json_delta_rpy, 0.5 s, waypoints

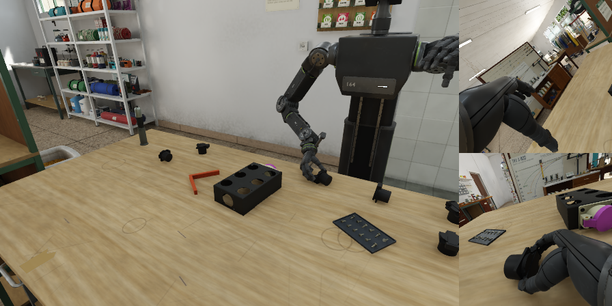R 384 -82 29, 32 76 -57, 92 -39 0, 57, tips 13 5 105, 20 74 105, 6 75 105, -8 34 48, -18 34 44. L 556 204 460, 41 -29 -86, -71 49 -50, 81, tips 13 10 103, 18 -89 104, 3 -90 105, -11 -90 102, -24 -88 86. Base. Camera 1340 190 577, -73 -54 -42, -58 82 -5

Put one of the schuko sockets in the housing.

{"right": {"position": {"x": -0.3, "y": 0.5, "z": 16.5}, "rotation": {"roll": 0.0, "pitch": 0.1, "yaw": 0.5}, "grip": 0.52, "thumb": {"thumb_x": 1.6, "thumb_y": 21.0, "thumb_z": -2.0}, "index": {"index_x": -0.8, "index_y": -11.6, "index_z": -0.1}, "middle": {"middle_x": -0.2, "middle_y": -11.7, "middle_z": -1.3}, "ring": {"ring_x": -1.0, "ring_y": 1.6, "ring_z": -1.6}, "little": {"little_x": -0.2, "little_y": 1.7, "little_z": -0.6}}, "left": {"position": {"x": 0.1, "y": -0.2, "z": -0.1}}}
